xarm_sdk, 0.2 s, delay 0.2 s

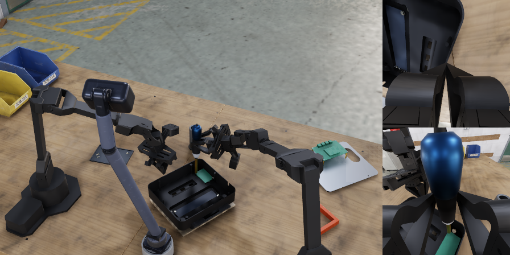R 338 19 193, -9 95 -31, 100 9 -1, 29. L 248 102 100, 12 -19 -97, 24 96 -16, 0. Camera -810 -521 1282, 70 34 -63, 42 -91 -2
right.set_servo_cartesian([337.6, 19.5, 192.9, -178.0, -71.9, 93.2])
right.set_gripper_position(373)
left.set_servo_cartesian([248.2, 102.0, 100.1, -170.8, 9.5, 167.2])
left.set_gripper_position(0)

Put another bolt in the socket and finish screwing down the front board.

right.set_servo_cartesian([338.5, 21.4, 192.5, -176.8, -71.2, 92.2])
right.set_gripper_position(313)
